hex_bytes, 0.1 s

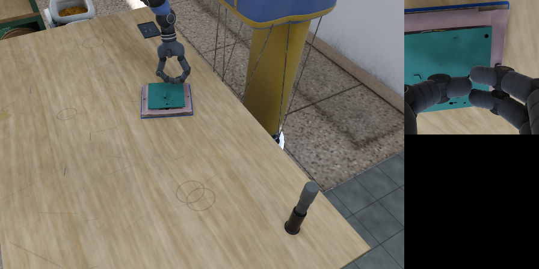R -104 860 1055, 10 95 -29, 99 -11 -2, 0, tips 0 -11 159, 15 7 160, -15 8 159. Base. Camera 1696, 1 75 66, 100 -1 0

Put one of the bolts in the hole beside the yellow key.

83382380581E86A7B6FFF800800800800800800800800800800800800
